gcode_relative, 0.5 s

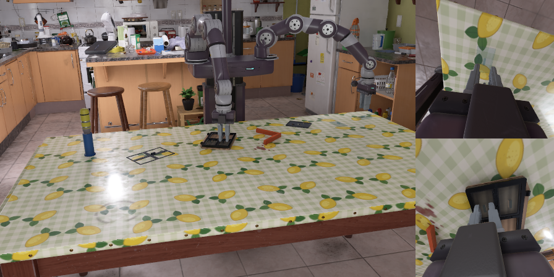R 513 -153 35, 1 -1 -100, -41 -91 0, 20. L 294 652 62, -1 0 -100, 100 7 -1, 24. Base. Camera 2105 -515 602, -93 17 -33, 19 98 -3

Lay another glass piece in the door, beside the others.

T1 G91 G1 X-26.8 Y-50.3 Z40.1 A-0.1 B0.3 C-7.6 S19.6
T2 G91 G1 X19.8 Y-50.0 Z9.5 A0.1 B0.0 C-23.5 S23.9
